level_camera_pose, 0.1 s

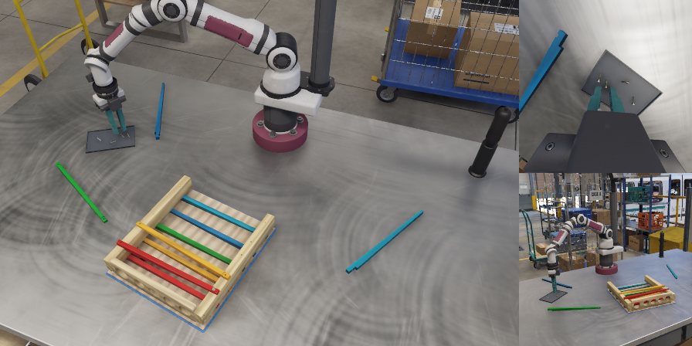R -454 952 1090, 0 100 0, -77 0 -64, 15. Camera 1741, -2 73 68, 100 2 0
R386738522500600500423500436015

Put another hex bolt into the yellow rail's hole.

R386738522500600500423500436018
